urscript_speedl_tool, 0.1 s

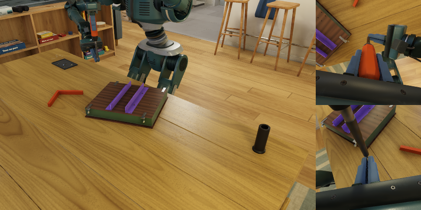R -320 526 1314, 39 61 -69, -87 0 -49, 2. L -313 354 1301, 0 100 0, -31 0 95, 30. Base. Camera 661, 0 52 85, 100 0 0

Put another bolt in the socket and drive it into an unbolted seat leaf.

speedl(in_tool([0.000, 0.000, 0.000, 0.00, 0.00, 0.00]), a=5) # right
rq_move(255) # right
speedl(in_tool([0.000, -0.003, 0.006, 0.00, 0.00, -0.22]), a=5) # left
rq_move(253) # left
set_base([0.000, 0.000, 0.00])
